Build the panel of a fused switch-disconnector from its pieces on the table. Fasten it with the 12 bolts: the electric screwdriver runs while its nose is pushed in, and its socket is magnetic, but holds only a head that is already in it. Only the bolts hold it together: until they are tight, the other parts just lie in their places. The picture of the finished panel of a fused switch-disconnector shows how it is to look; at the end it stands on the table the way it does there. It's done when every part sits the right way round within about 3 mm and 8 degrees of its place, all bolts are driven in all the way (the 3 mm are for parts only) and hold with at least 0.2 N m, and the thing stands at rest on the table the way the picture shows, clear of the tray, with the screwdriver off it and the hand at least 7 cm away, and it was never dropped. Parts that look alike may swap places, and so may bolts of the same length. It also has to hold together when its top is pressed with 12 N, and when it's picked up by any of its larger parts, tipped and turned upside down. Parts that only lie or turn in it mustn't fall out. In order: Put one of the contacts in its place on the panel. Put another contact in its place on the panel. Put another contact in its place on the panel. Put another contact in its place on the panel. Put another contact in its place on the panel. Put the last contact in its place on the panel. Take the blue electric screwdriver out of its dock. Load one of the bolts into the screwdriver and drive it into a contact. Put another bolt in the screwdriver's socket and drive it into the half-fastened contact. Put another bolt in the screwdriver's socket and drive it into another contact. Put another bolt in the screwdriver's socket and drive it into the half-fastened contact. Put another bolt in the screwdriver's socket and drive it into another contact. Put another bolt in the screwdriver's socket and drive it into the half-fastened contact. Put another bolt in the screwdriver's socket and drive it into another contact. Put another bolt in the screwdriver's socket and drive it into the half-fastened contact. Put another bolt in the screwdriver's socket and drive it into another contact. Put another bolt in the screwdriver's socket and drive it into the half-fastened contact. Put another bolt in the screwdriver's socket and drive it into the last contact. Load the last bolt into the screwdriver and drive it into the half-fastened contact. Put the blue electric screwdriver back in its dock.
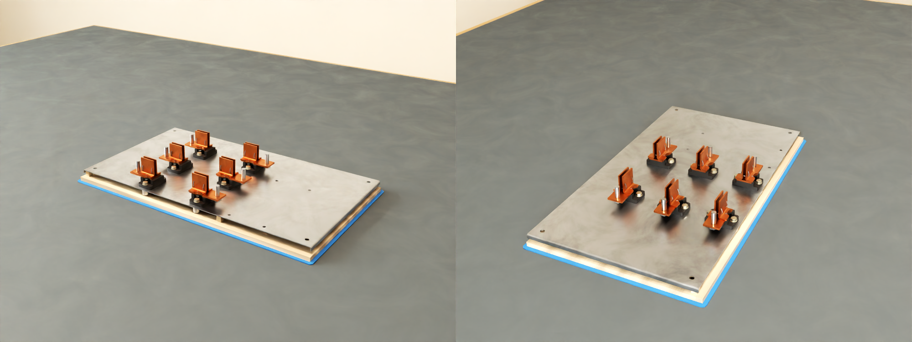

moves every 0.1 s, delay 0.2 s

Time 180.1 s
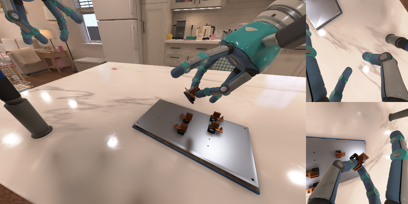C533 R526527301442581504453462580002t500492624i580500620m500508623r421500620e625475274 L432502327511599499476502403032t500523623i596500608m500477623r405500610e374467281

R509510493525459488500 L482498505501500509500
R508509494522460488500 L491498502501500505500
R508508494520461489500
R508509494519459489500e494492506
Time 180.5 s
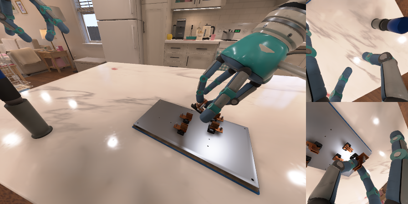C533 R530531299453588504416454530002t500492624i580500620m500508623r421500620e623473276 L425502329500600500476500403032t500523623i596500608m500477623r405500610e374465281

R509510494518457488500
R509510493516455488500
R509510493515455488500
R509511494513457489500
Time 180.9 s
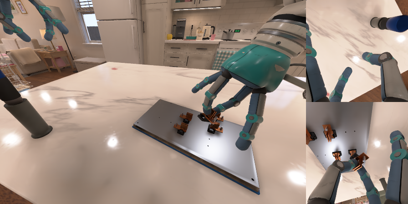C533 R534536297467594503412470463002t500492624i580500620m500508623r421500620e620470278 L425501329500600500476500403032t500523623i596500608m500477623r405500610e374464281

R507512495510462490500
R505514496507472493500
R503515498504483496500
R502513498501492498500 L500498499
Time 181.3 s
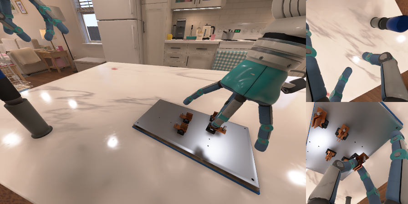C533 R537542295479598503443490419002t500492624i580500620m500508623r421500620e617470281 L425501329500600500476500403032t500523623i596500608m500477623r405500610e374464281

R500509499
R500504499
R500500499501500500500
hold
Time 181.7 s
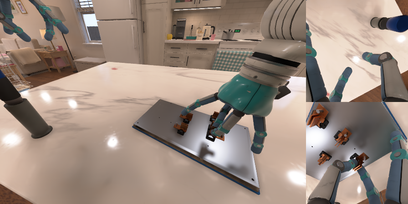C533 R537547294480598502449491415002t500492624i580500620m500508623r421500620e616473281 L425501329500600500476500403032t500523623i596500608m500477623r405500610e374464281

hold
hold
hold
hold
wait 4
